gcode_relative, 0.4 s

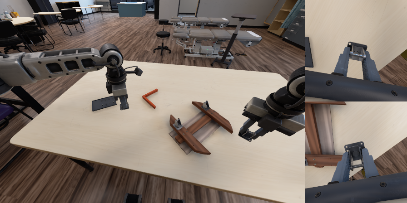R 340 -308 178, 0 0 -100, -58 -82 0, 25. L 446 164 171, 0 0 -100, -93 -37 0, 25. Base. Head 5 45. Camera 122 7 519, 70 6 -71, 9 -100 0

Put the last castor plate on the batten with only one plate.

T1 G91 G1 X13.1 Y14.9 Z0.0 A0.0 B0.1 C2.5 S0.3
T2 G91 G1 X-7.1 Y19.0 Z0.0 A0.1 B0.0 C2.5 S0.0
M100 (base) 25.3 -1.9 -8.5
